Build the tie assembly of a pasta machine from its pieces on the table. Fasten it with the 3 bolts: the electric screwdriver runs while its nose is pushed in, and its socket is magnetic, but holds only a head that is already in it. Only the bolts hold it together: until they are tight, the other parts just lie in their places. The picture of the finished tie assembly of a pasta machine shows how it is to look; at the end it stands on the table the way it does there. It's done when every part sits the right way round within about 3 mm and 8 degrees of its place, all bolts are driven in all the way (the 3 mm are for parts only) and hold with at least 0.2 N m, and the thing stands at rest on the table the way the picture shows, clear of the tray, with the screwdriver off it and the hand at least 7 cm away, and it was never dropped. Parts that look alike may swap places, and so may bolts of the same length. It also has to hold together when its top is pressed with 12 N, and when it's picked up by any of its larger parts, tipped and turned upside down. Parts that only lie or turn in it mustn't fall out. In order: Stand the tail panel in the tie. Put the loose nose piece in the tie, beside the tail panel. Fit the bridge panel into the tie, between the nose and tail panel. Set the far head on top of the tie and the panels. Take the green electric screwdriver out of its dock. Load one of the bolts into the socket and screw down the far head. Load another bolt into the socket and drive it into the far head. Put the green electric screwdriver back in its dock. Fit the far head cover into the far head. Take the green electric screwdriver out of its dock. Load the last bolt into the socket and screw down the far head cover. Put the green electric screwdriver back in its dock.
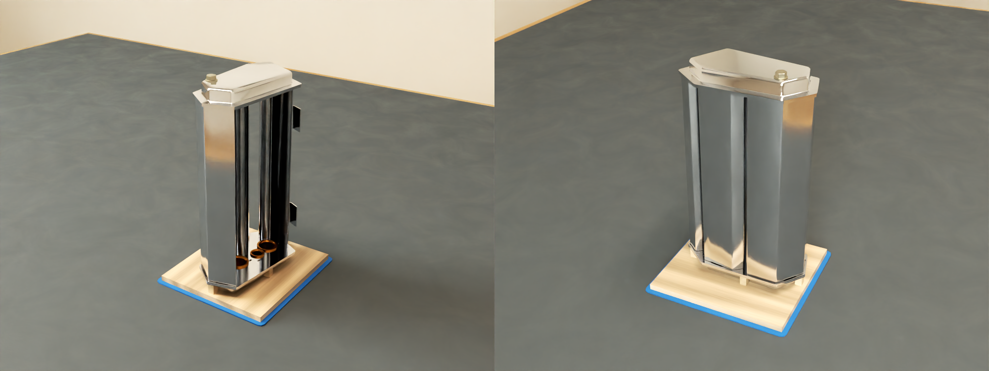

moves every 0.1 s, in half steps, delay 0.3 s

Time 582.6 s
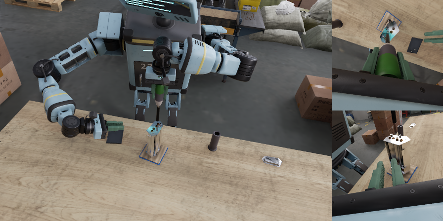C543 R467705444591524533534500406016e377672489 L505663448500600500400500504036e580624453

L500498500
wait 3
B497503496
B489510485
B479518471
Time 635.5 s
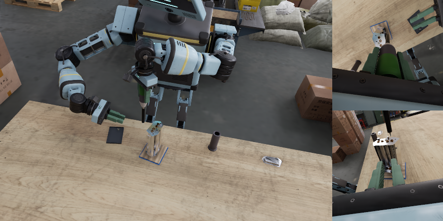C543 R467705453596524483483500401017e386678533 L492666444500600500441500581036e565629459

L514502493
L507496496
hold
hold
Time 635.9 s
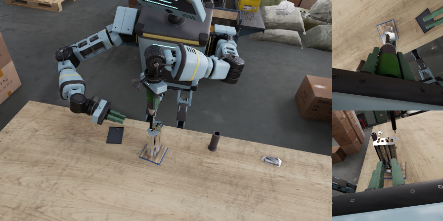C543 R467705454596524484483501401017e386678533 L500668439500600500441500581036e572630458

hold
hold
hold
hold
hold
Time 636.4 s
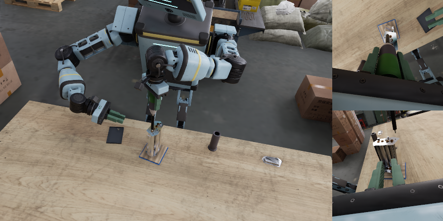C543 R467705453596524483483500401017e386677533 L500668439500600500441500581036e573630458

hold
hold
hold
hold
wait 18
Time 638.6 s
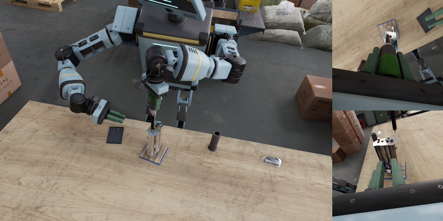C543 R467705453596524483483500401017e386677533 L500668439500600500441500581036e573630458

hold
hold
hold
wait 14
L500500500
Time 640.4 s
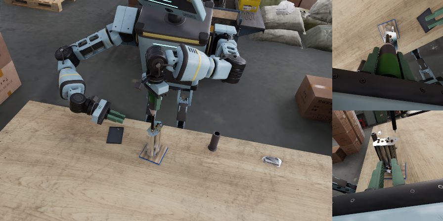C543 R467705453596524483483500401017e386677533 L500668439500600500441500581036e573630458

L503506501
L504512503
L504516503
L504516503
L503514501
L501510502
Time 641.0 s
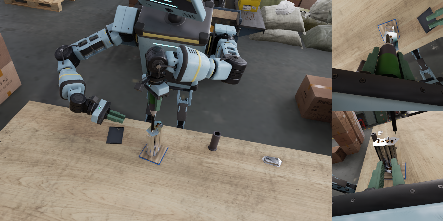C543 R467705453596524483483500401017e386677533 L501670439500600500441500581036e573631457

L501506502
hold
L500500500
L500500500
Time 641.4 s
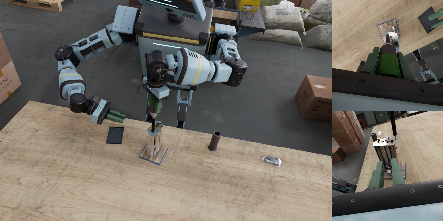C543 R467705453596524483483500401017e386677533 L501673439500600500441500581036e575633457

hold
hold
hold
hold
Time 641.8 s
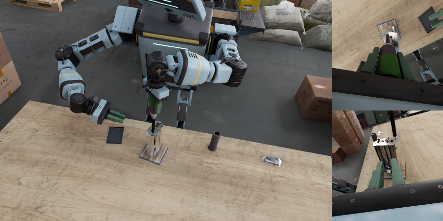C543 R467705453596524483483500401017e386677533 L501674439500600500441500581036e575633457

hold
hold
hold
hold
L501500502
L501502502
L500504500
L500498500
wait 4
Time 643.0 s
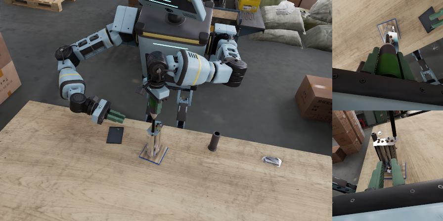C543 R467705453596524483483500401017e386677533 L502674439500600500441500581036e575633457

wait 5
L502500499
L501502497
L502502499
hold
hold
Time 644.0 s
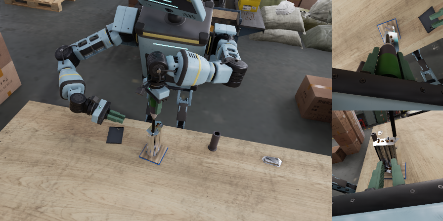C543 R467705453596524483483500401017e386677533 L502674439500600500441500581036e575633457

L501498502
hold
L499498503
hold
L498498501
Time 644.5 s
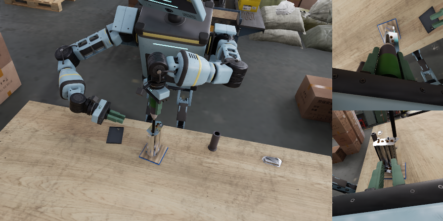C543 R467705453596524483483500401017e386677533 L502675439500600500441500581036e575634457

L497498499
hold
L499498498
L501498497
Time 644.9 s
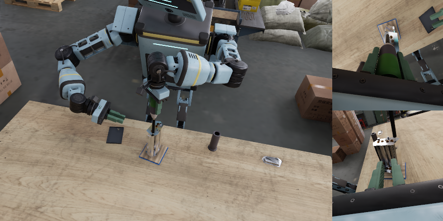C543 R467705453596524483483500401017e386677533 L502675439500600500441500581036e575634457

L502498499
L503498501
hold
hold
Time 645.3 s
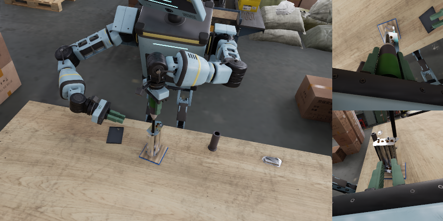C543 R467705453596524483483500401017e386677533 L501675439501600500441500581036e574634457

L498498501
hold
hold
hold
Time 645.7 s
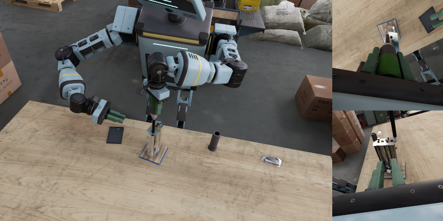C543 R467705453596524483483500401017e386677533 L502675439500600500441500581036e575634457

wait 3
L500500500
hold
L501502502
L501502502
hold
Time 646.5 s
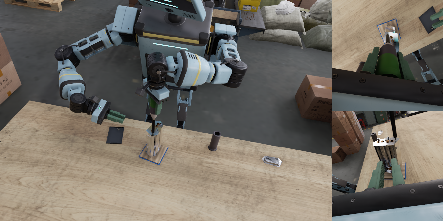C543 R467705453596524483483500401017e386677533 L502675439500600500441500581036e575634457

L500498500
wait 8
L500500500
L499502498
L502502499
hold
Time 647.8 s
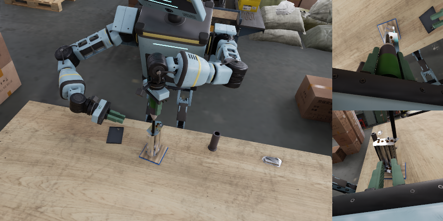C543 R467705453596524483483500401017e386677533 L502676439500600500441500581036e575634457

L501502502
L498504501
hold
L499506498
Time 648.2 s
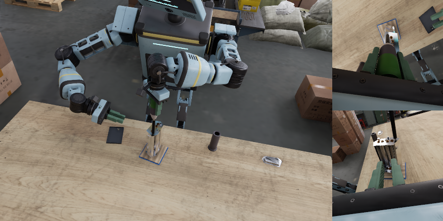C543 R467705453596524483483500401017e386677533 L502676439500600500441500581036e575634457

hold
L501508497
L500508500
L500508500
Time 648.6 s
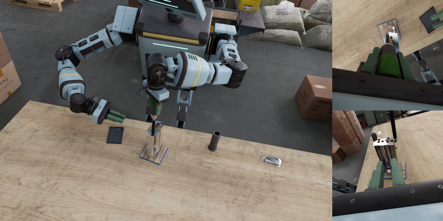C543 R467705453596524483483500401017e386677533 L502676439500600500441500581036e575634457

L500508500
L500510500
L500510500
L500510500
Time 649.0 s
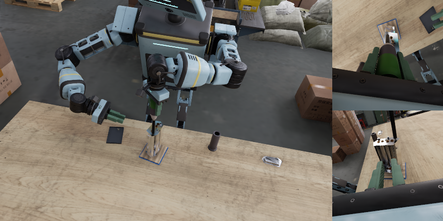C543 R467705453596524483483500401017e386677533 L502676439500600500441500581036e575635456

L500512500
hold
L499512498
hold
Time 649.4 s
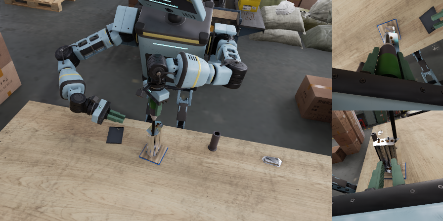C543 R467705453596524483483500401017e386677533 L502677439500600500441500581036e575635456

L500512500
L500512500
hold
hold
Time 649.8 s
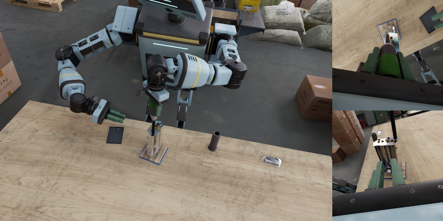C543 R467705453596524483483500401017e386677533 L502677439500600500441500581036e575635456

hold
hold
hold
hold
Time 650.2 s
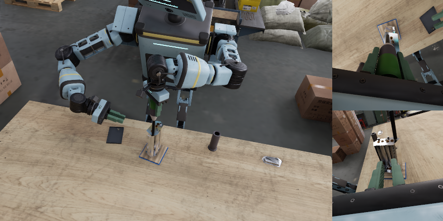C543 R467705453596524483483500401017e386677533 L502677439500600500441500581036e575635456

hold
hold
hold
hold
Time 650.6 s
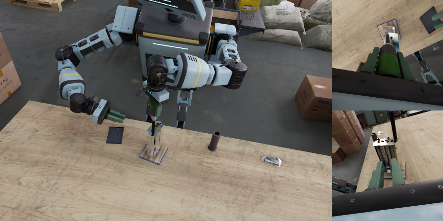C543 R467705453596524483483500401017e386677533 L502678439500600500441500581036e575635456

hold
hold
hold
hold
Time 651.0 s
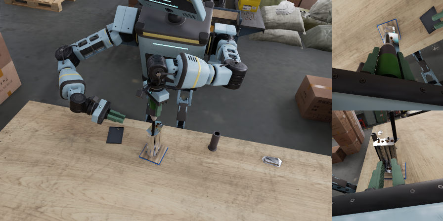C543 R467705453596524483483500401017e386677533 L502678439500600500441500581036e575635456

hold
hold
hold
hold
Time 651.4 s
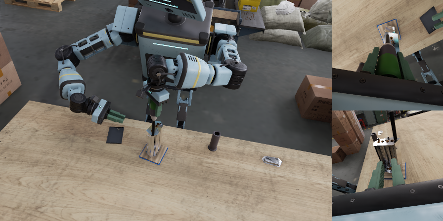C543 R467705453596524483483500401017e386677533 L502678439500600500441500581036e575635456

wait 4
L502504499
L502498499
L502498499
L500498500
L500496500
L500494500
L501492502499500498500
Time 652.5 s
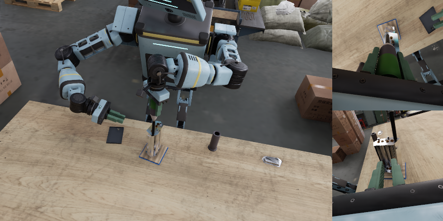C543 R467705453596524483483500401017e386677533 L502677439500600500441500581036e576635456

L501488502
L503486501
L502490499
L500494500
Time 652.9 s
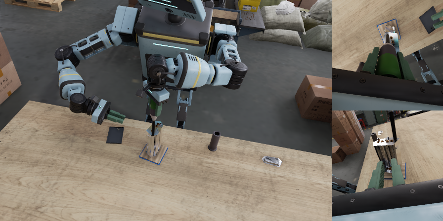C543 R467705453596524483483500401017e386677533 L502677439500600500441500581036e575635456

hold
hold
hold
hold
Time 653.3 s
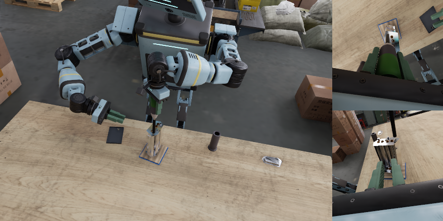C543 R467705453596524483483500401017e386677533 L502675439501600500441501581036e575634457

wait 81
L500496500
L504484500
L511474503
L529478508
L549490513
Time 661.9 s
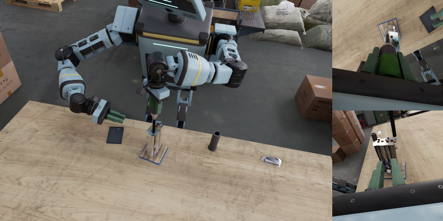C543 R467705453596524483483500401017e386677533 L502674439501600500441501581036e575634457

L574502518e579502500
L591512523
L598514524
L598516524
